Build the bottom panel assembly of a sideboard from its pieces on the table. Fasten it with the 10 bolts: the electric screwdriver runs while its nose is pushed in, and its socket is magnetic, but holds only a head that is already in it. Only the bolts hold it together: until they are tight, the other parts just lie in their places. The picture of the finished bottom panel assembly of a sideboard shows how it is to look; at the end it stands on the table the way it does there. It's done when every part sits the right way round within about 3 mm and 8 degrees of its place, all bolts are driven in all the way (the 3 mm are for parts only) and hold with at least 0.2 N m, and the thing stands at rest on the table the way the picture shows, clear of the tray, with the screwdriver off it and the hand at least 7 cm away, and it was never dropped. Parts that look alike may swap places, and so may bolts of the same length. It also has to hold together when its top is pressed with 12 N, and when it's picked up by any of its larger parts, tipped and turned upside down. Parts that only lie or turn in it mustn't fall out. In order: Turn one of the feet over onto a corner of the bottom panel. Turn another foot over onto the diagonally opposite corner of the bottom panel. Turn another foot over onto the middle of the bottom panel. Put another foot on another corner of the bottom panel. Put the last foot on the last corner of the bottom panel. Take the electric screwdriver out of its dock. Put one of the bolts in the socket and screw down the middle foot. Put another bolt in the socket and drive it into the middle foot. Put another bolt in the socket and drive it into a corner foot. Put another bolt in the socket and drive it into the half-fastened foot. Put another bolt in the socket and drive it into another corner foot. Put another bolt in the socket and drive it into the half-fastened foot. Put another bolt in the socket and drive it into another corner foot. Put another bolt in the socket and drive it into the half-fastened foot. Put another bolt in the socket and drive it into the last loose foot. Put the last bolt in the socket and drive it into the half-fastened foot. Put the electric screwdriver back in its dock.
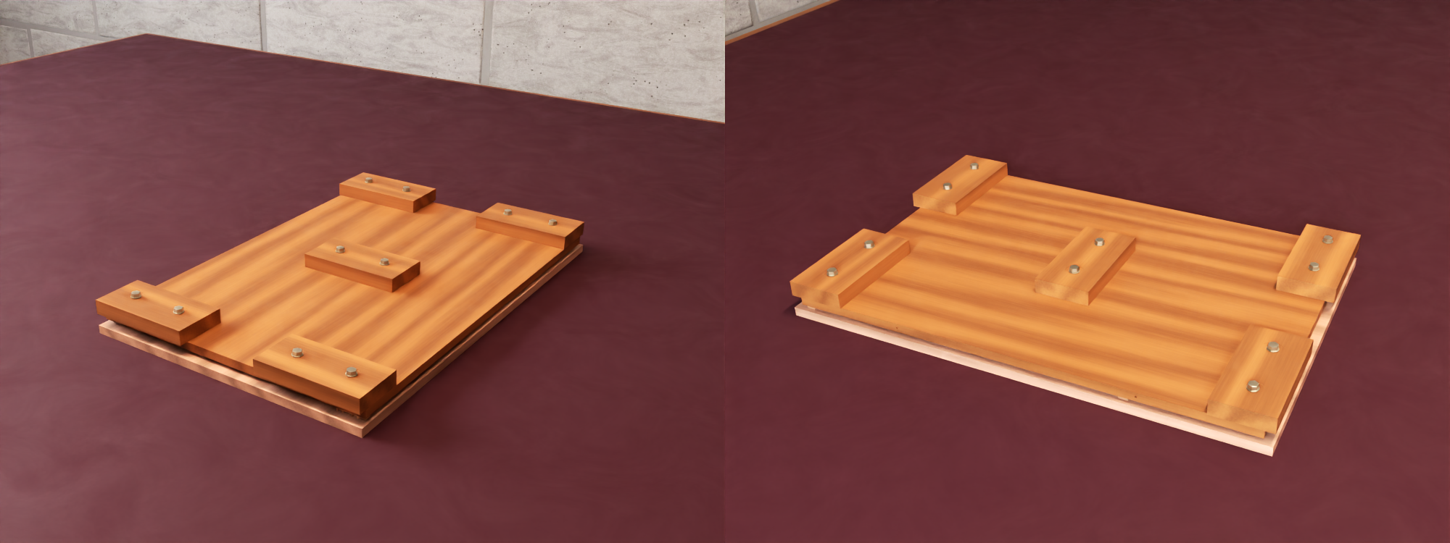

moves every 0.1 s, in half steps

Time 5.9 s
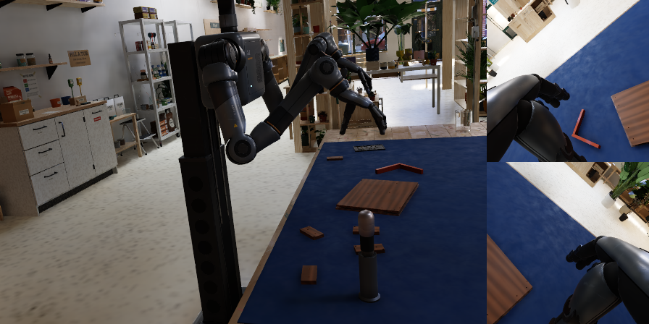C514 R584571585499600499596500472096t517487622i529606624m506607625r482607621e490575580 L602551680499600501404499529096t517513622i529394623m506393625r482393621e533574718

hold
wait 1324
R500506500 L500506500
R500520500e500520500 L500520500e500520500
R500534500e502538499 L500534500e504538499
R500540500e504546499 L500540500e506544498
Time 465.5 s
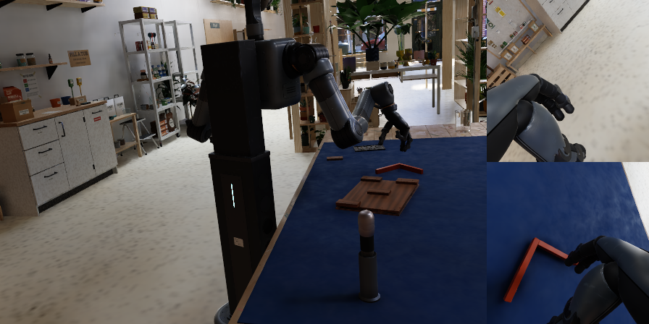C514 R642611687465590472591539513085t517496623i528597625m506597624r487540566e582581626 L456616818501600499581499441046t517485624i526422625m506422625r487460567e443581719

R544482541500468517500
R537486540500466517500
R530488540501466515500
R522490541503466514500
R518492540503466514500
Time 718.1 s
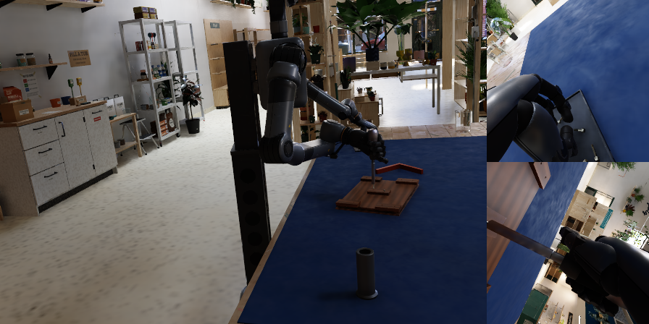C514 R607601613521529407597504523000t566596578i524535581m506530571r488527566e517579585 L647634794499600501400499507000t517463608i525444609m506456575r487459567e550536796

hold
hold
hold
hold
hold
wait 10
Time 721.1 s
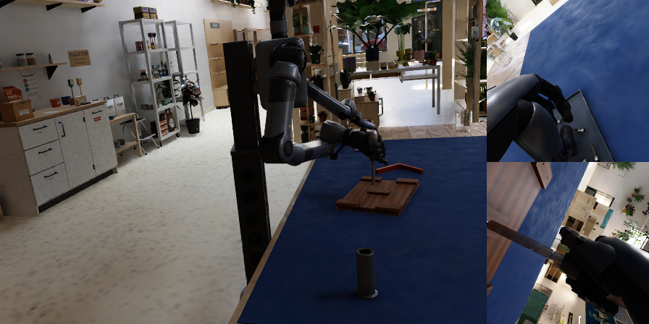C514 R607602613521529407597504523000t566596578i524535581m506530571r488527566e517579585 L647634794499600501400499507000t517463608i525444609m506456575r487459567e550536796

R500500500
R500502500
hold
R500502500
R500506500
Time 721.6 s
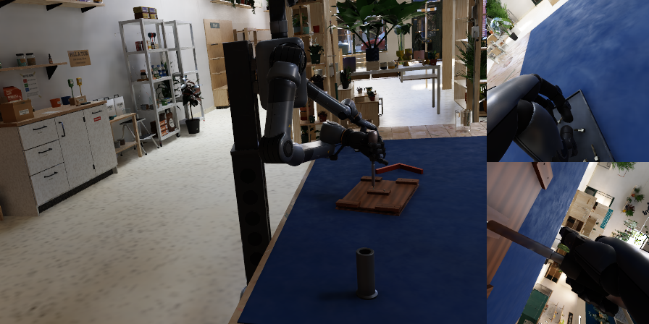C514 R607603613521529407597504523000t566596578i524535581m506530571r488527566e517579585 L647634794499600501400499507000t517463608i525444609m506456575r487459567e550536796

R500510500
R500498500m500502492
hold
hold
hold
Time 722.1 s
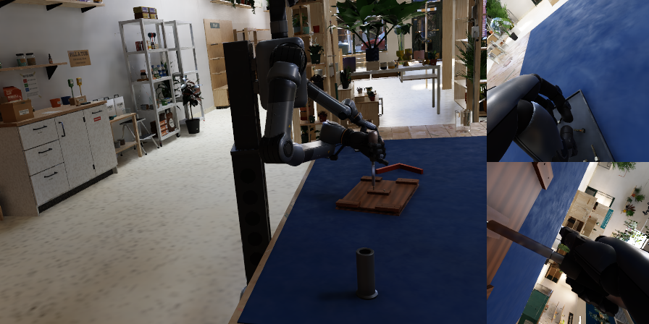C514 R607603613521530407597504523000t566596578i524535581m506530571r488527566e517579585 L647634794499600501400499507000t517463608i525444609m506456575r487459567e550536796

hold
hold
hold
hold
hold
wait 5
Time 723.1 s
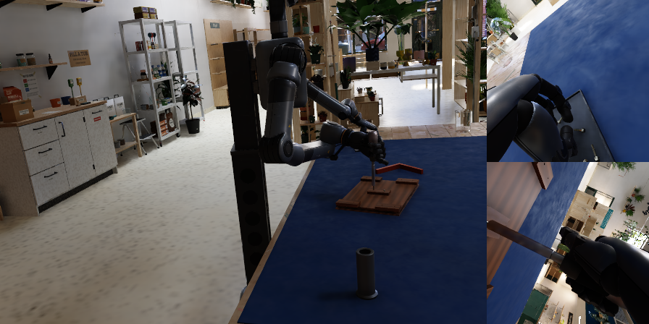C514 R607603613521529407597504523000t566596578i524535581m506530571r488527566e517579585 L647634794499600501400499507000t517463608i525444609m506456575r487459567e550536796

hold
hold
hold
hold
hold
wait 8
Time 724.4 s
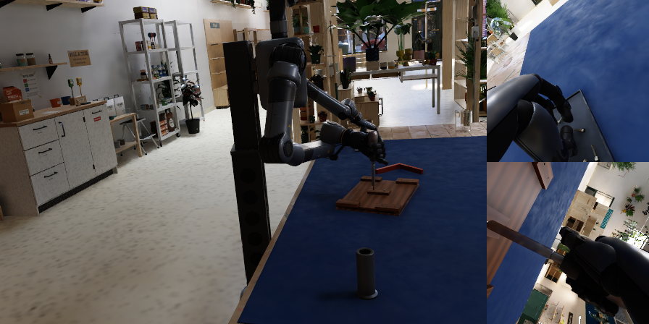C514 R607603613521529407597504523000t566596578i524535581m506530571r488527566e517579585 L647634794499600501400499507000t517463608i525444609m506456575r487459567e550536796

hold
hold
hold
hold
hold
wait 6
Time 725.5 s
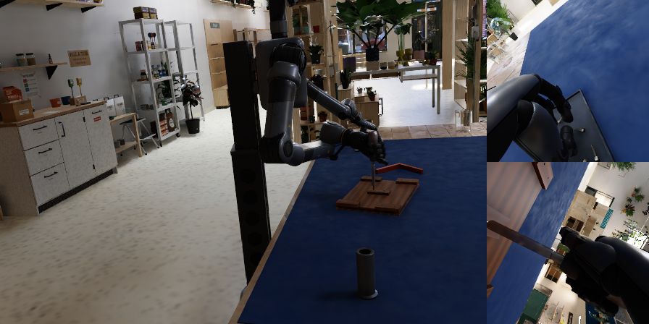C514 R607603613521529407597504523000t566596578i524535581m506530571r488527566e517579585 L647634794499600501400499507000t517463608i525444609m506456575r487459567e550536796

hold
hold
hold
hold
hold
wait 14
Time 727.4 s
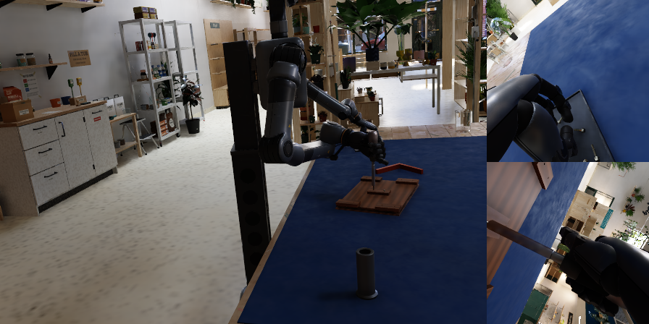C514 R607603613521529407597504523000t566596578i524535581m506530571r488527566e517579585 L647634794499600501400499507000t517463608i525444609m506456575r487459567e550536796

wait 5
R498500501
R498502501
R498506501
R498506501
R498506501
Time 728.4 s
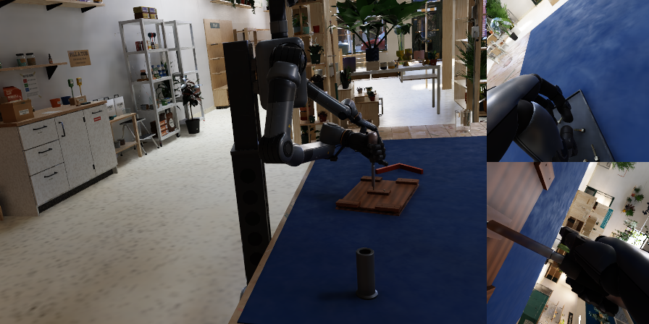C514 R607604613521529407597504523000t566596578i524535581m506530571r488527566e517579586 L647634794499600501400499507000t517463608i525444609m506456575r487459567e550536796

R500506500
R500506500
R500506500
R500506500
R500506500
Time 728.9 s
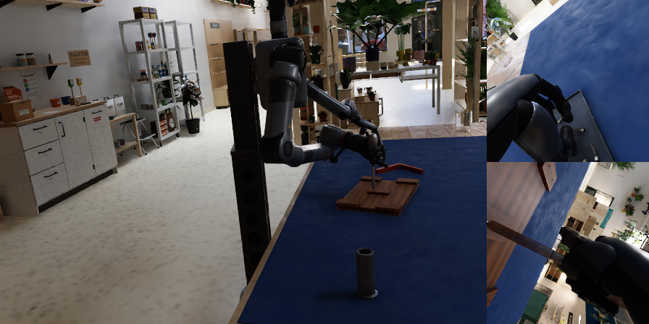C514 R607605613521529407597504523000t566596578i524535581m506530571r488527565e517579586 L647634794499600501400499507000t517463608i525444609m506456575r487459567e550536796

R500498500
hold
hold
hold
hold
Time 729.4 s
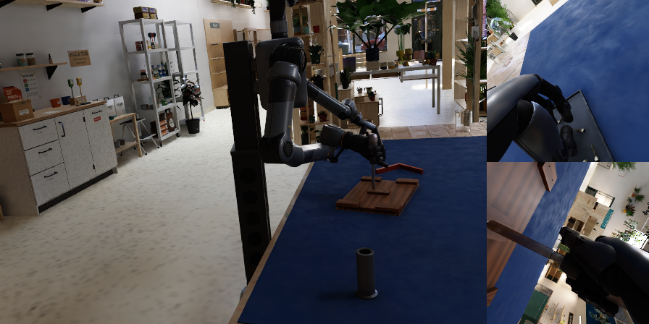C514 R607605613521529407597504523000t566596578i524535581m506530571r488527565e517579586 L647634794499600501400499507000t517463608i525444609m506456575r487459567e550536796

hold
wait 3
R498500501
R498504501
R500508500
R500510500
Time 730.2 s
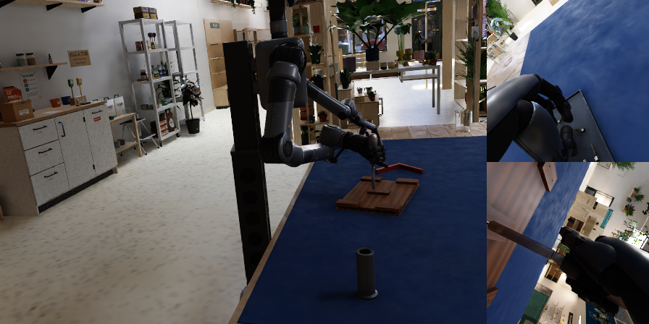C514 R607606613521530407597504523000t566596578i524535581m506530571r488527565e517579586 L647634794499600501400499507000t517463608i525444609m506456575r487459567e550536796

Rr500503493
hold
hold
hold
hold
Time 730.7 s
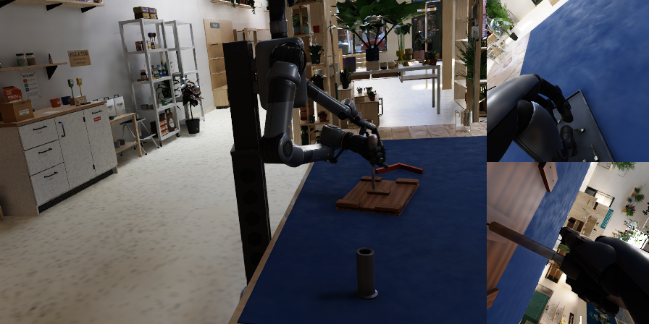C514 R607606613521530407597504523000t566596578i524535581m506530571r488527565e517579586 L647634794499600501400499507000t517463608i525444609m506456575r487459567e550536796

hold
hold
Re482504520
R500506500
R498508501
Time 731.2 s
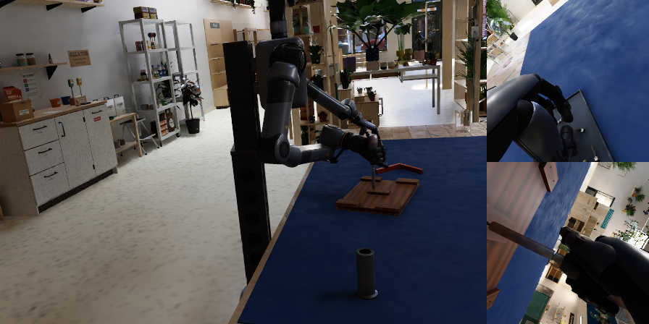C514 R607606613521530407597504523000t566596578i524535581m506530571r488527565e514580588 L647634794499600501400499507000t517463608i525444609m506456575r487459567e550536796

Ri500499493 L500502500
L500504500
L502508499
R498508501i500500492 L502510499
L500510500
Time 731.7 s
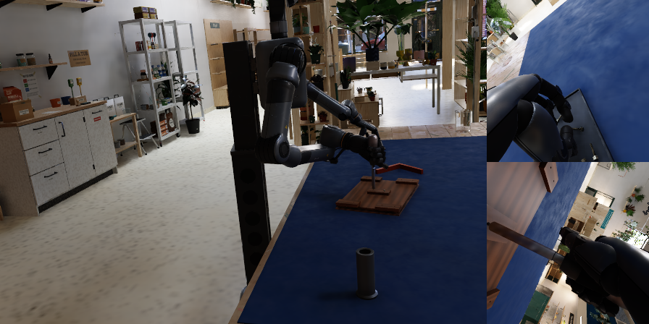C514 R607607613521530407597504524000t566596578i524535580m506530571r488527565e514579588 L647636794499600501400499507000t517463608i525444609m506456575r487459567e550537795

L501512497
L503512497
L504512499
R500508500 L503512501
L502512499
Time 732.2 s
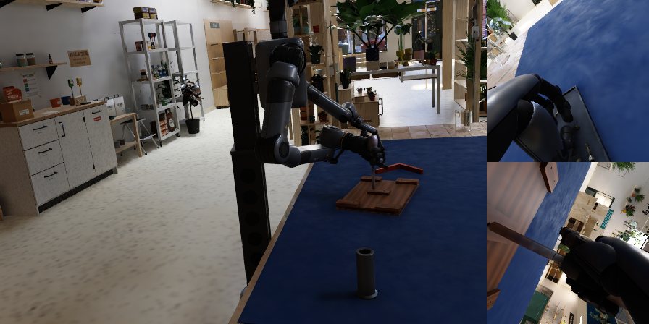C514 R607607613521530407597504524000t566596578i524535580m506530570r488527565e514579588 L648639794499600501400499507000t517463608i525444609m506456575r487459567e551540794

L500512500
Rm500502492 L501510502
L503508501
L503508501
L500508500
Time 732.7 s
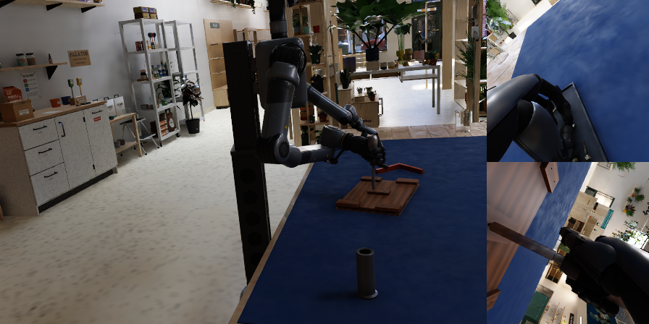C514 R607607613521530407597504524000t566596578i524535580m506530570r488527565e515579588 L648641794499600501400499507000t517463607i525444609m506456575r487459567e552542793

L500500500
hold
L500500500
hold
R498506501
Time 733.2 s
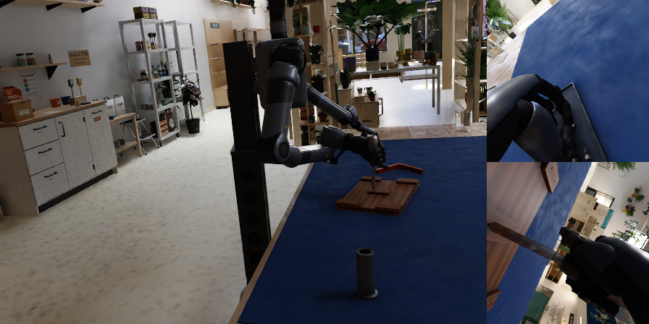C514 R607607613521530407597504524000t566596578i524535580m506530570r488527565e515579588 L648641794499600501400499507000t517463607i525444609m506456575r487459567e551542793

hold
hold
R500508500
hold
Lt500498500i500502500
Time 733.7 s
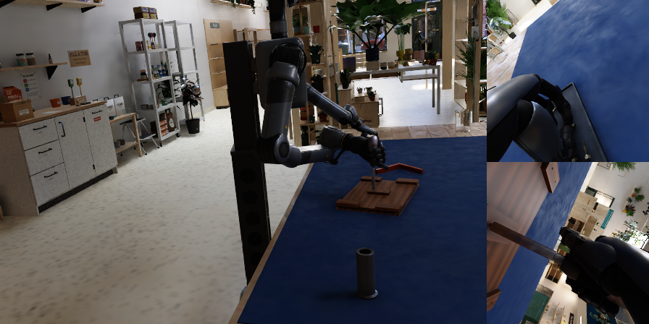C514 R607607613521530407597504524000t566596578i524535580m506529570r488527565e515579588 L648641794499600501400499507000t517463607i525444609m506456575r487459567e551542793

Lt500495500i499505500
L499502498
Lt500498500i500502500
R498508501 L500504500t501499499i500502499m500500499r500500499
Lt501497498i500503497m500500497r500500497
